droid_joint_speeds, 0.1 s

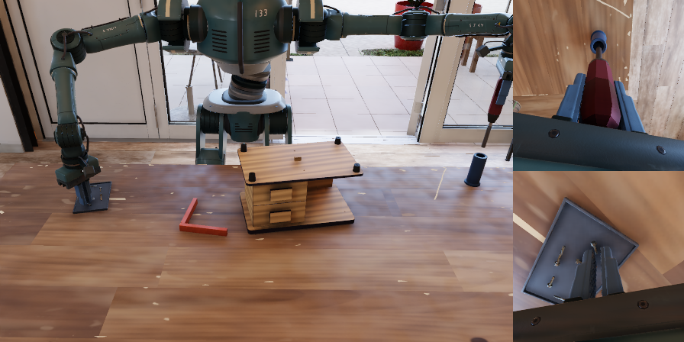R joints 79 66 -114 83 -90 55 -40, 430 -448 24, 0 0 -100, 85 -53 0, 8. L joints 77 89 -61 49 -101 102 -148, 284 747 291, 0 0 -100, -96 29 0, 31. Torso joints 423. Base. Camera 1442 70 753, -85 -1 -53, -2 100 0

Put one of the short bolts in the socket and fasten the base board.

[-0.02, -0.01, 0.00, -0.04, 0.02, -0.02, -0.04, 0.92, 0.00, 0.00, 0.00, 0.00, 0.00, 0.00, 0.00, 1.00, 0.000, 0.000, 0.000, 0.00]
